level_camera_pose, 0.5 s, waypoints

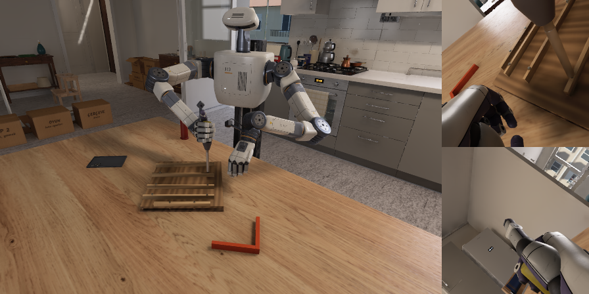R 0 325 843, 79 -19 -59, -62 -26 -74, 0, tips 67 94 80, 21 42 83, 5 40 80, -11 39 78, -29 45 75. L 66 521 840, 0 100 0, 51 0 86, 3, tips 18 -34 106, 18 -60 108, 7 -44 74, -10 -40 66, -21 -39 59. Base. Camera 564, 1 43 90, 100 -1 0
R500581461579481441438474426000t500500500i500500500m500500500r500500500l500500500 L516630460500600500551500586003t500500500i500500500m500500500r500500500l500500500 B500500500

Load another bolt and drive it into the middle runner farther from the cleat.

R500582461578479441438476426000t498501501i500499495m500501495r500500495l500500498 Lt500501500i500499500r500499500l500500499
